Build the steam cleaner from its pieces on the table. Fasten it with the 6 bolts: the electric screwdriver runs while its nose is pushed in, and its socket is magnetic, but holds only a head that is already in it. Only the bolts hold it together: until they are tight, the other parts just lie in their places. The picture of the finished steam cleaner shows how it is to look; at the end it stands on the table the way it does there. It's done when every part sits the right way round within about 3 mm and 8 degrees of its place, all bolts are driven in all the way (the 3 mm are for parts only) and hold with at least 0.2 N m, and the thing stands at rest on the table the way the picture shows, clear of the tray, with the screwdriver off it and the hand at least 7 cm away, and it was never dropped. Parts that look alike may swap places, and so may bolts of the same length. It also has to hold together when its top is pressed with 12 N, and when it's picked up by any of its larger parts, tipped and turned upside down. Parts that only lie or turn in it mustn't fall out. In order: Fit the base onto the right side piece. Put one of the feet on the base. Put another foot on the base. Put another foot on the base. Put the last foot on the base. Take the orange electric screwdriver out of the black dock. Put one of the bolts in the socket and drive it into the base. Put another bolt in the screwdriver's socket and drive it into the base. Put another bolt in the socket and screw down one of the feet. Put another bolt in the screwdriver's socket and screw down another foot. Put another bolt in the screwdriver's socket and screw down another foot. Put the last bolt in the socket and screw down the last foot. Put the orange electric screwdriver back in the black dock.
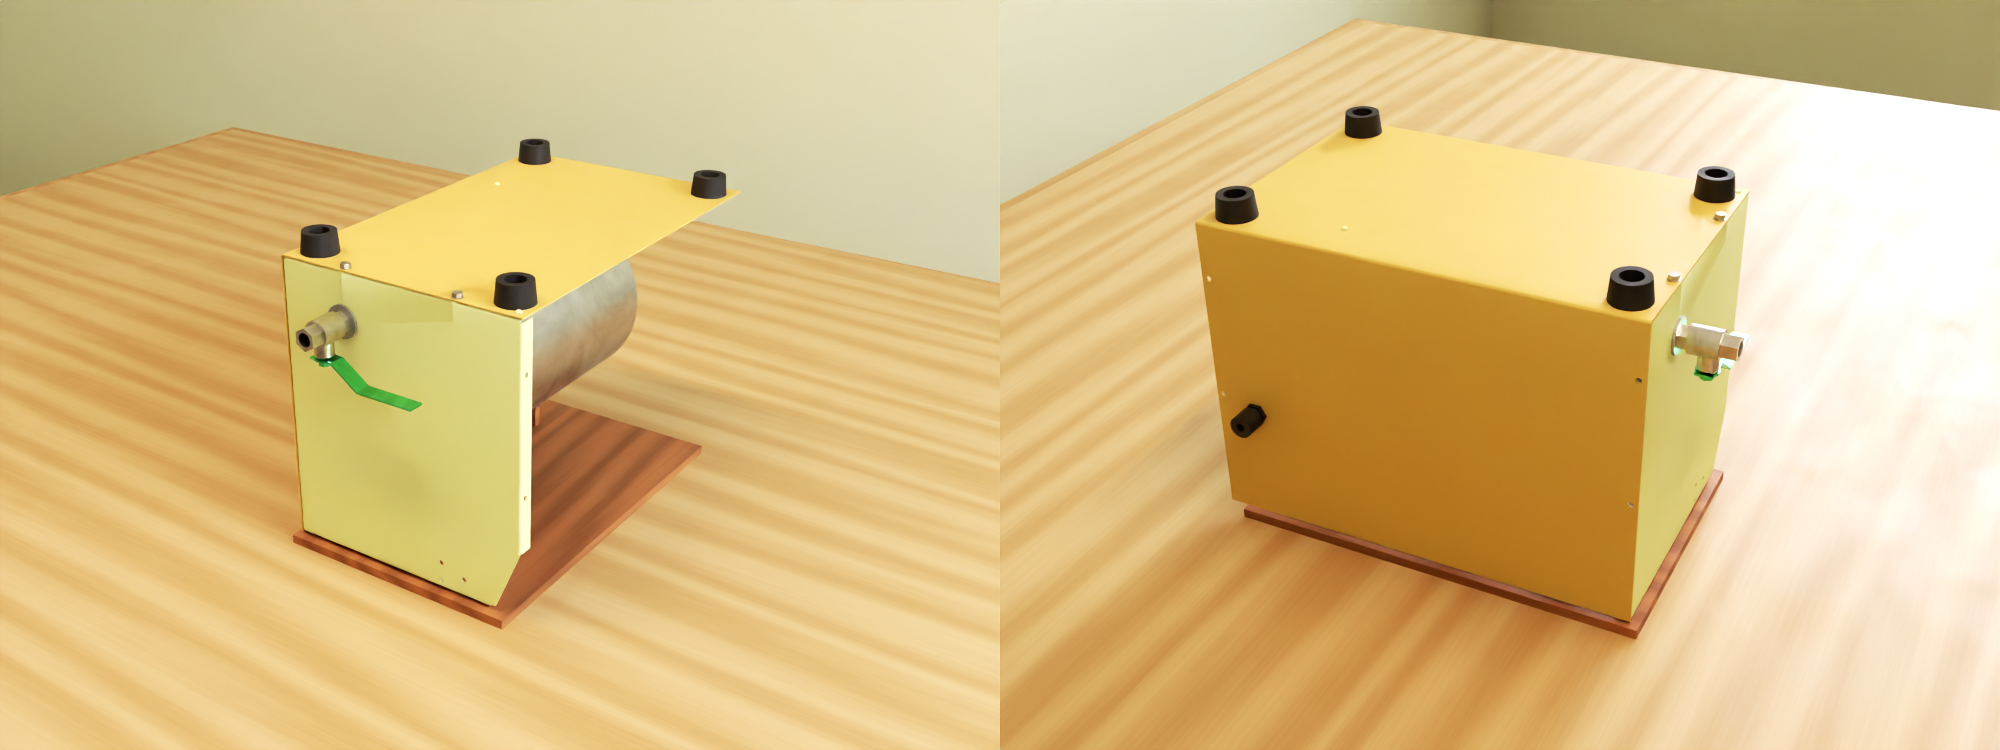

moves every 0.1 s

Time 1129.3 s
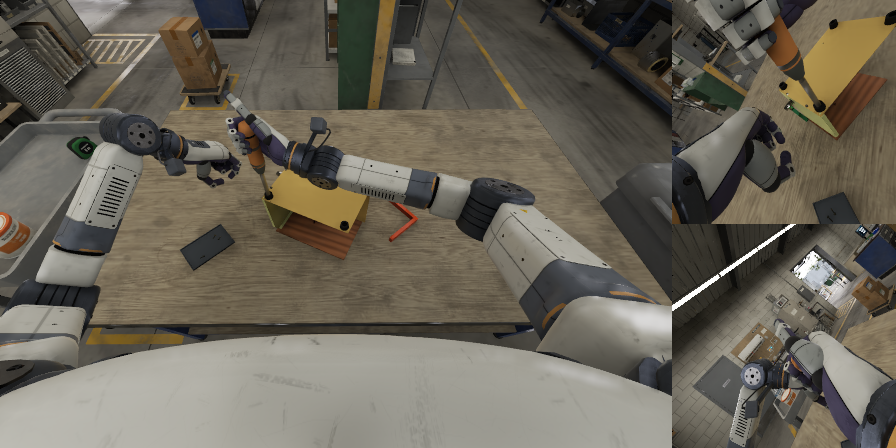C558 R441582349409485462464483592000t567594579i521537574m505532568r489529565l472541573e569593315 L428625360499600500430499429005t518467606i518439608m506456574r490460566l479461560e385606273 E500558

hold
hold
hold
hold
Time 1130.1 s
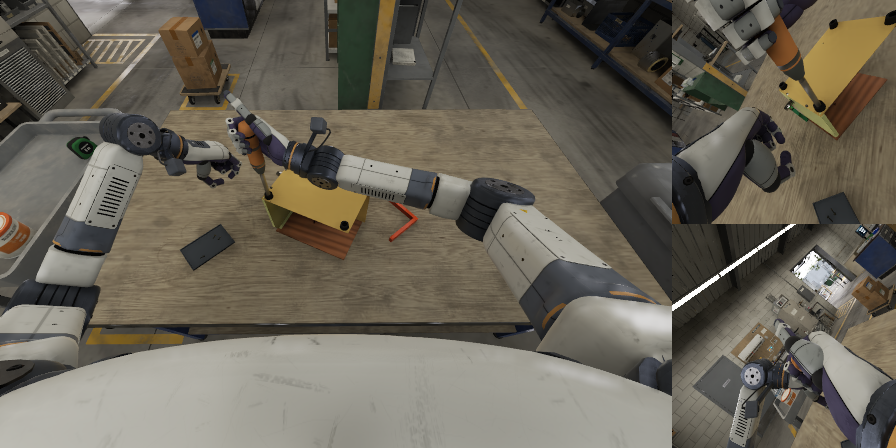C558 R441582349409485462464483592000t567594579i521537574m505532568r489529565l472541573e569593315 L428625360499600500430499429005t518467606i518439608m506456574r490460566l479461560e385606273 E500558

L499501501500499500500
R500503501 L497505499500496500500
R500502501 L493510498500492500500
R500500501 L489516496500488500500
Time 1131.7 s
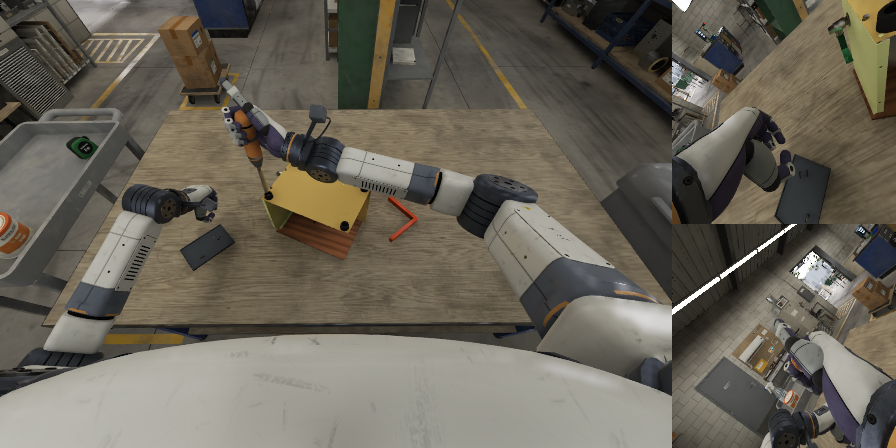C558 R441576350409484462465484592000t567594579i521537574m505532568r489529565l472541573e569591315 L409653353499600502501502400003t518466606i518440608m506456574r490460566l479461560e389619248 E500558

R500495498 L485523495501481500500
R500495499 L484523495501481500500
R500496500 L485524495501482501500
R501496500 L486524495500482501500
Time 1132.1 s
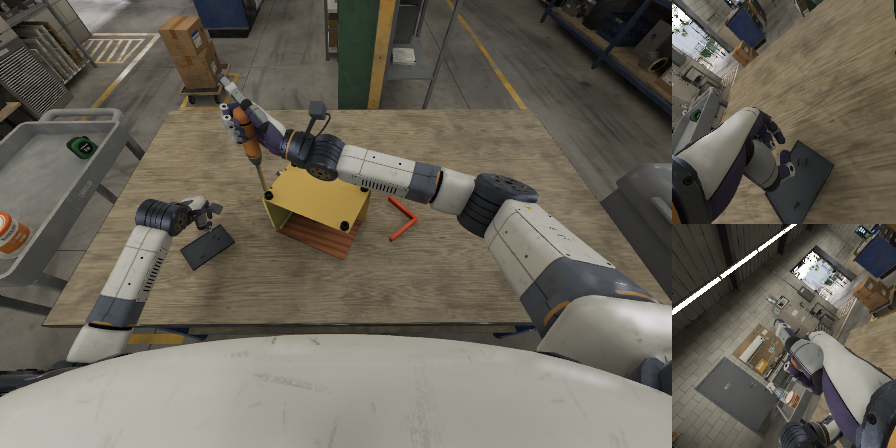C558 R442574349409484462465484592000t567594579i521537574m505532568r489529565l472541573e569591315 L402663351499600503527503404003t518466606i518440608m506456574r490460566l479461560e396624244 E500558

R500496500 L486523494500482500500
R500496499 L486521494501483500500
R500496499 L487519494501485501500
R500496499 L489516495500487501500
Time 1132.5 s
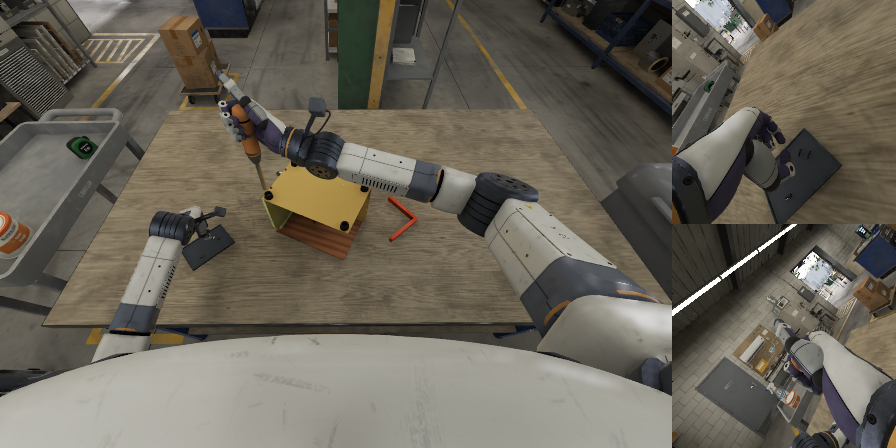C558 R442573349409484462465484592000t567594579i521537574m505532568r489529565l472541573e569591315 L397671349498600503548504413003t518466606i518440608m506456574r490460566l479461560e403629242 E500558

R500497500 L491513496500489500500
R500497500 L493510498500491500500
L494508498500494501500
L497504499500496501500
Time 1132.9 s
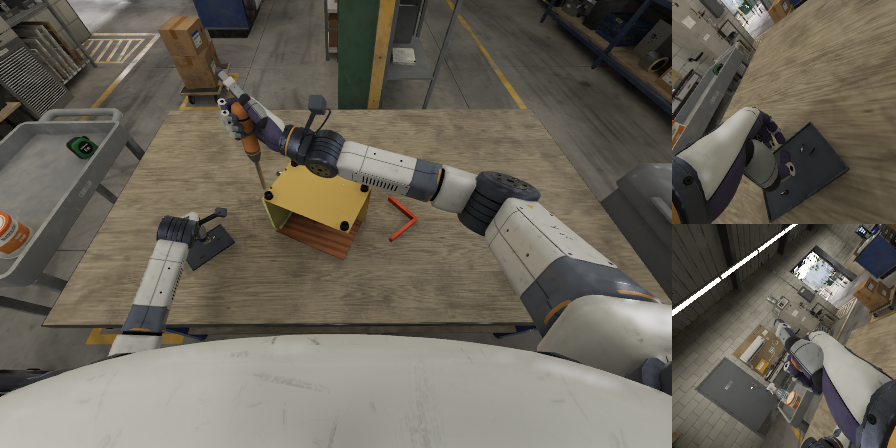C558 R442572349409484462465484592000t567594579i521537574m505532568r489529565l472541573e569590315 L394676347497600503559504420003t518466606i518440608m506456574r490460566l479461560e407631243 E500558

R500499500
hold
hold
L500500500
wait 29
L501501500
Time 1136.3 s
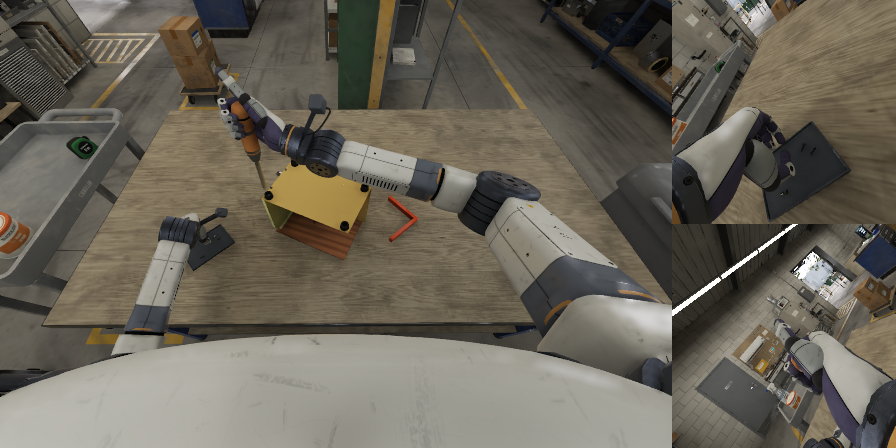C558 R442572349409484462465484592000t567594579i521537574m505532568r489529565l472541573e569590315 L393676347497600503561504421003t518466606i518440608m506456574r490460566l479461560e408631243 E500558

L504506503
L508513506
L509517507500501500500
L508517505
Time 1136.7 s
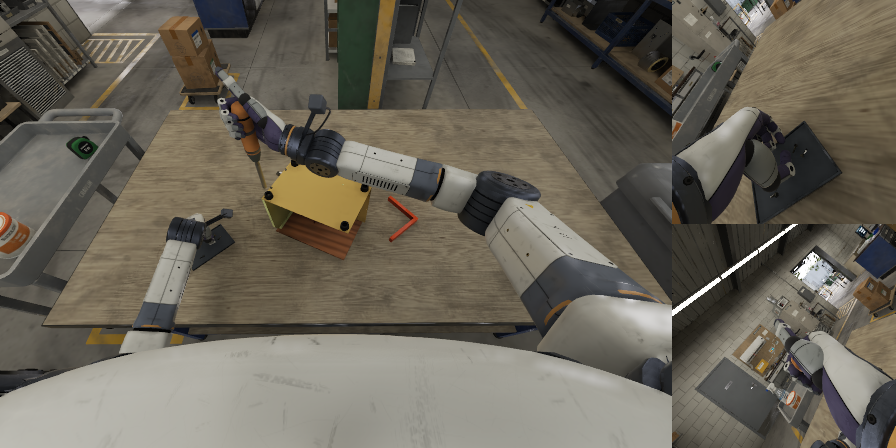C558 R442572349409484462465484592000t567594579i521537574m505532568r489529565l472541573e569590315 L396680349497600503560504420003t518466606i518440608m506456574r490460566l479461560e410632245 E500558

L504514502
L501510500
L499505500
hold
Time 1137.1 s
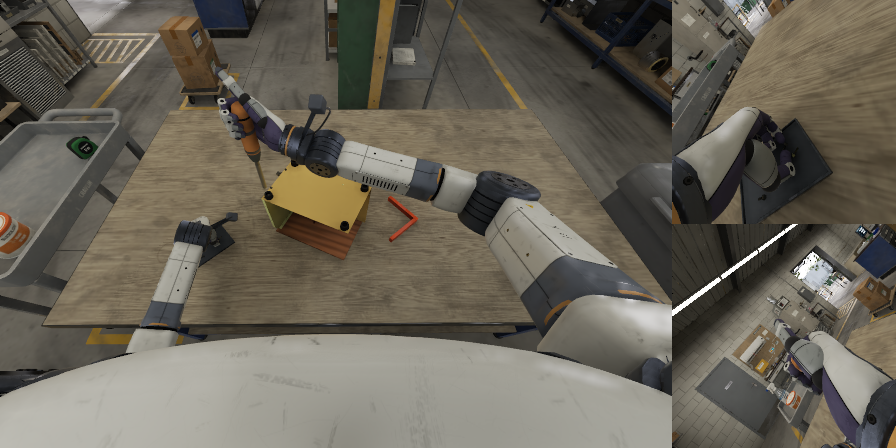C558 R442572349409484462465484592000t567594579i521537574m505532568r489529565l472541573e569590316 L397685350497600503560504420003t518466606i518440608m506456574r490460566l479461560e412633245 E500558

hold
Li500499500
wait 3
L500501499
L500502500
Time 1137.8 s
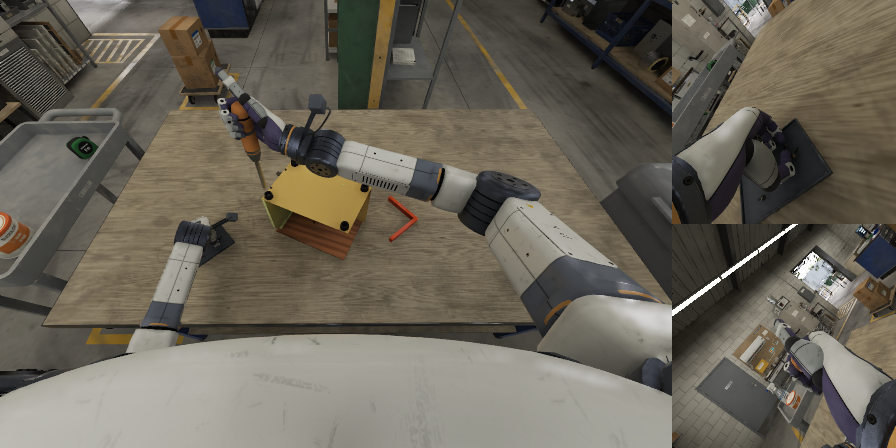C558 R442572349409484462465484592000t567594579i521537574m505532568r489529565l472541573e569590316 L397685350497600503560504420004t518466606i518439608m506456574r490460566l479461560e412633245 E500558

L500503500
Lt500499500i500501500
Lt500497499i500503499m500500499r500500499l500500499
Lt500495498i501505498m500500497r500500497l500500497
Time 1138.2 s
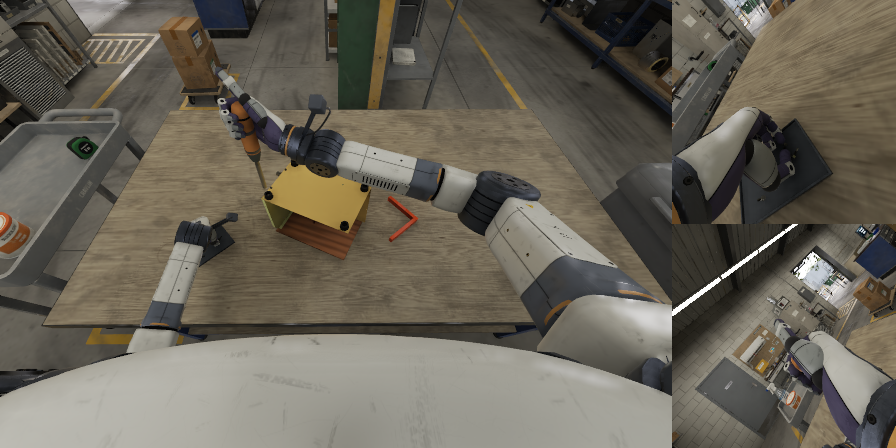C558 R442572349409484462465484592000t567594579i521537574m505532568r489529565l472541573e569590316 L396685350497600503560504420001t518465605i518440607m506456574r490460565l479461559e412633245 E500558

Lt500495498i501506498l501500497
Lm500500497r500500497
Lt500497499i500503499m500500497r500500497l501499498
Lm500500497l500500498
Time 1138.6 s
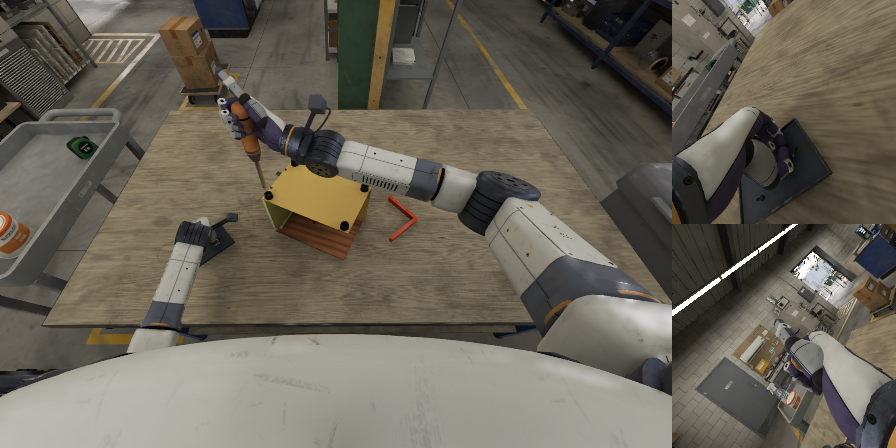C558 R442572349409484462465484592000t567594579i521537574m505532568r489529565l472541573e569590316 L396685350497600503560504420000t518460604i519446605m506456569r490460561l479460556e412633245 E500558

L500502500t500497499m500500497r500500497l500500498
Li500502500m500500497l500500498
Lt500497500i500503500m500500497r500499497l500499498
Lm500500497l500499498
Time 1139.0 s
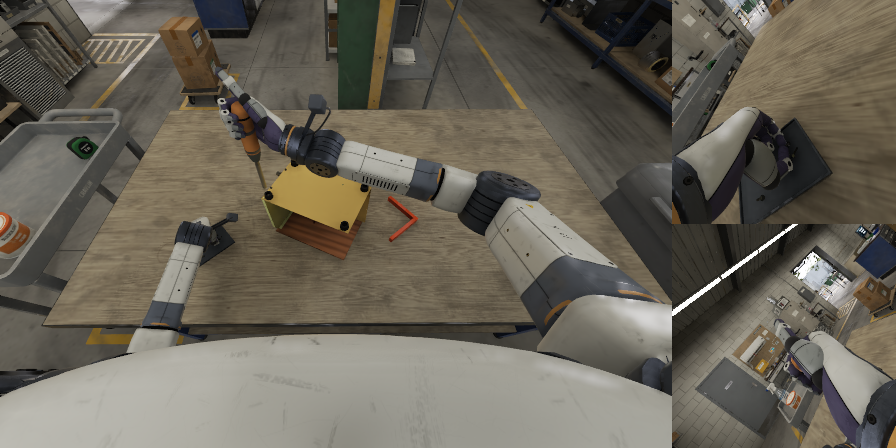C558 R442572349409484462465484592000t567594579i521537574m505532568r489529565l472541573e569590316 L396685350497600503560504420000t518460604i519446605m506456566r490459559l479460553e412633246 E500558

L500503499t500496499r500499498l500499498
L500503499i501503499m500499498r500499498
Li501504499l500499499
Lr499499499
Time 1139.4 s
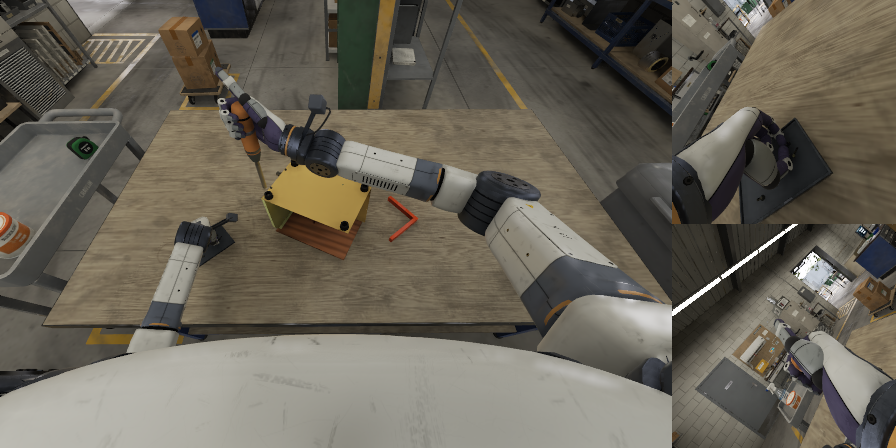C558 R442572349409484462465484592000t567594579i521537574m505532568r489529565l472541573e569590316 L396685350497600503560504420000t518460605i520446606m506455563r490458556l478458551e412633245 E500558

Lr499499499
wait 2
Lr500499500
Le528511501
hold
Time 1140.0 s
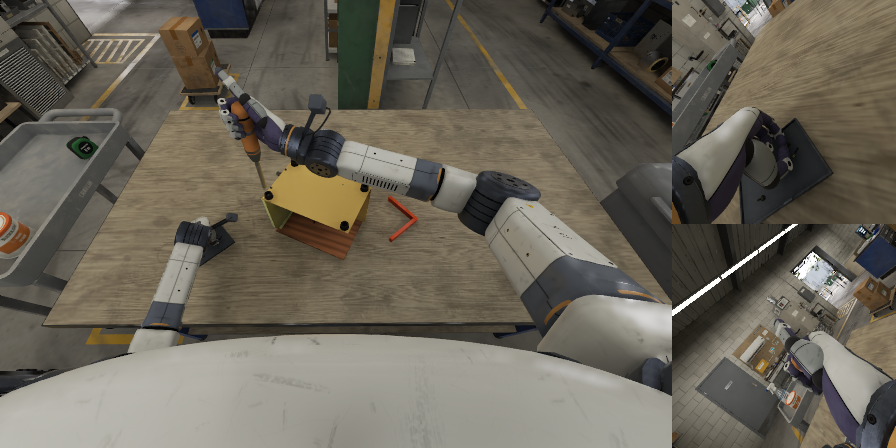C558 R442572349409484462465484592000t567594579i521537574m505532568r489529565l472541573e569590316 L396685350497600503560504420000t518460605i520446606m506455563r490457556l478458551e415634246 E500558

L501502499i500503499
L500500500
L500497500
L499494500500500500500
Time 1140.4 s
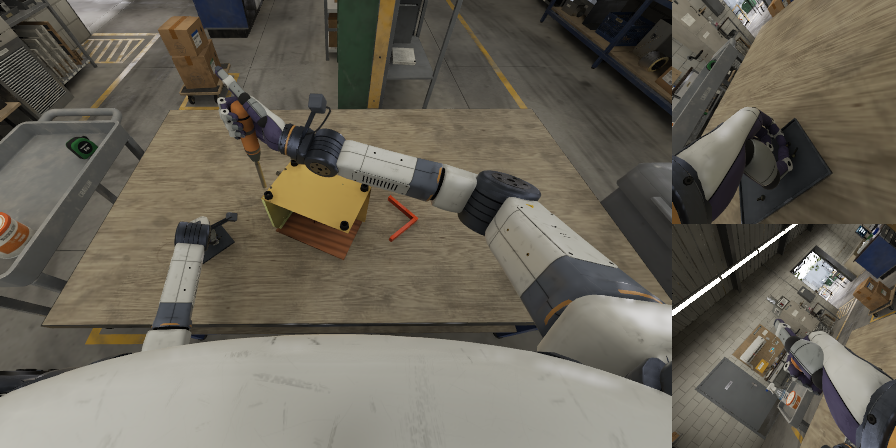C558 R442572349409484462465484592000t567594579i521537574m505532568r489529565l472541573e569590315 L397685350497600503560504420000t517459605i519446607m506455563r490457556l478458551e419635246 E500558

L498488498
L496483496t501496499
L494479494
L491478492
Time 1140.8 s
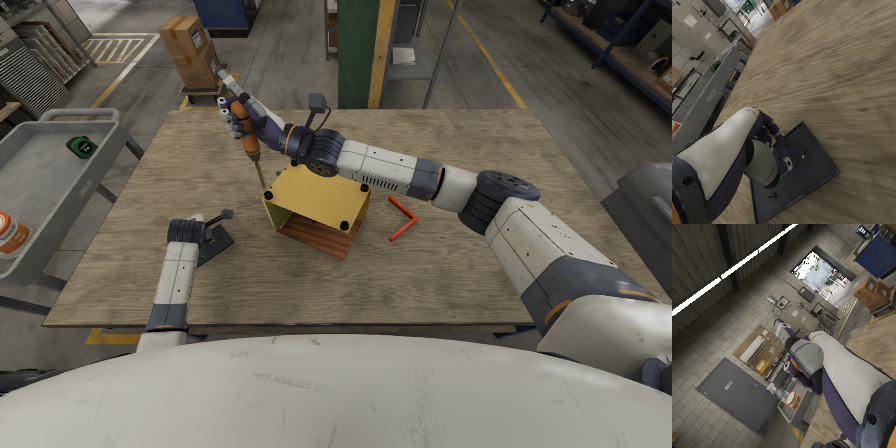C558 R442571349409484462465484592000t567594579i521537574m505532568r489529565l472541573e569590316 L395679349497600503560504420000t518459605i519446607m506455563r490457556l478458551e417635244 E500558

L493484493i501504498
Lt501497498
hold
hold
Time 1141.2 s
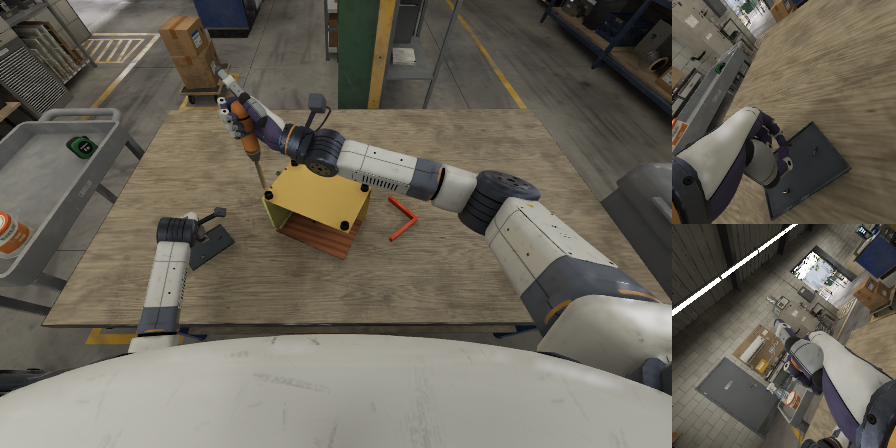C558 R442572349409484462465484592000t567594579i521537574m505532568r489529565l472541573e569590316 L393675347497600503560504420000t518459605i520446607m506455563r490457556l478458551e415634243 E500558

hold
hold
hold
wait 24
Li500504497
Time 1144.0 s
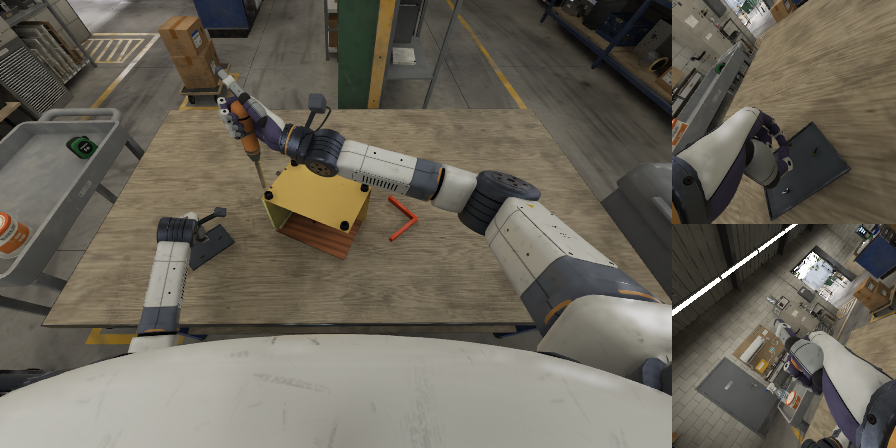C558 R442572349409484462465484592000t567594579i521537574m505532568r489529565l472541573e569590316 L393675347497600503560504420000t518459605i520446607m506455563r490457556l478458551e415634243 E500558

hold
hold
L500499500501501499500t501497499
L500497500503503498500
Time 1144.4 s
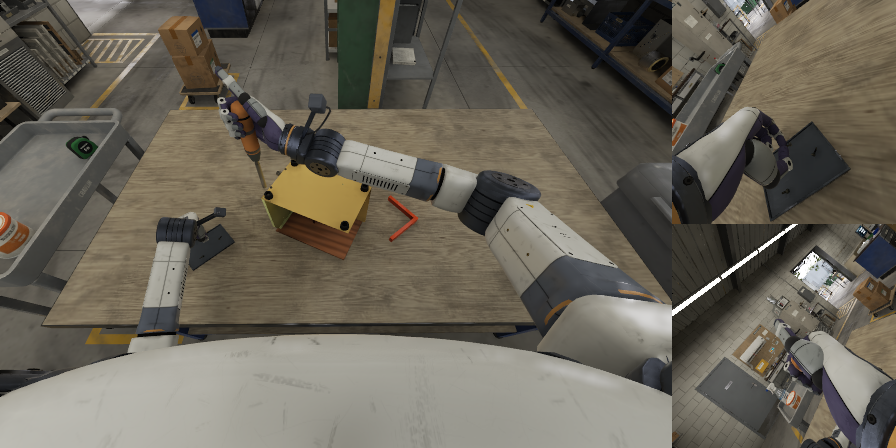C558 R442572349409484462465484592000t567594579i521537574m505532568r489529565l472541573e569590315 L394675347498600504559504420000t518459605i519446607m506455563r490457556l478458551e415634243 E500558

L501495499505505496500
L502494499508508494500
L503492499510511493500
L503491499511512492500
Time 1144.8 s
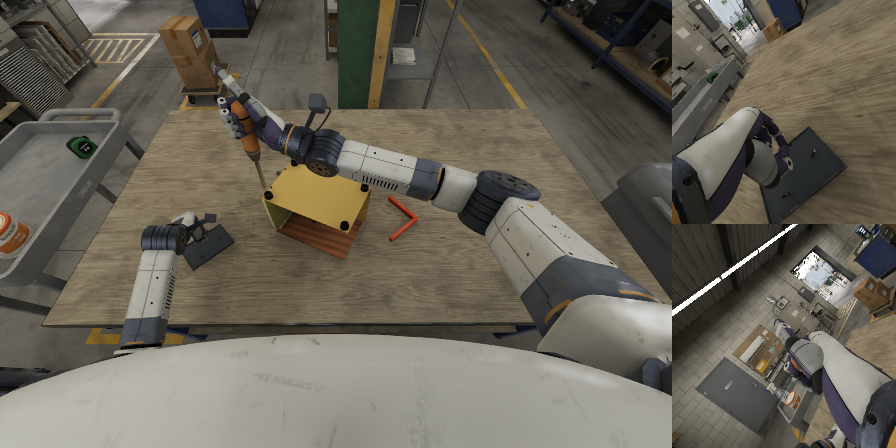C558 R442572349409484462465484592000t567594579i521537574m505532568r489529565l472541573e569590316 L395672347505599513552508415000t518459605i519447607m506455563r490457556l478458551e411633237 E500558

L504489500512512492500
L505487500512511491500
L507485500513510491500
L508482500513510490500
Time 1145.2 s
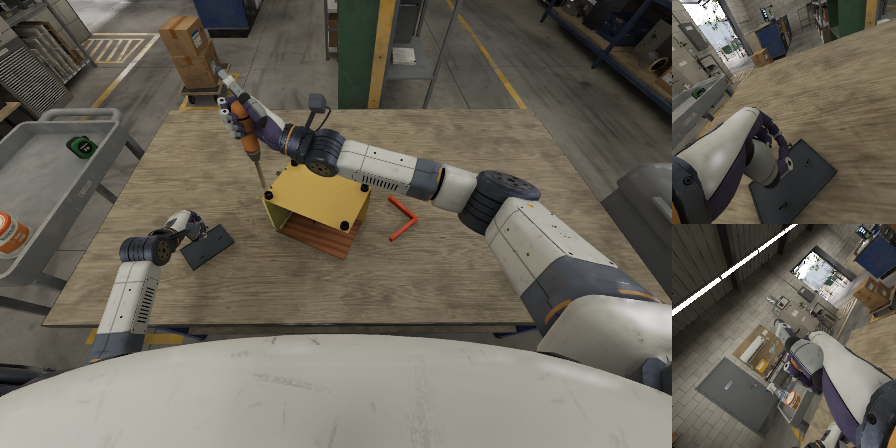C558 R442572349409484462465484592000t567594579i521537574m505532568r489529565l472541573e569590315 L398666348522593529538519409000t518459605i519447607m506455563r490457556l478458551e403628230 E500558

L510479500513510490500
L511476500512509490500
L514473499513509489500
L515470499513508489500
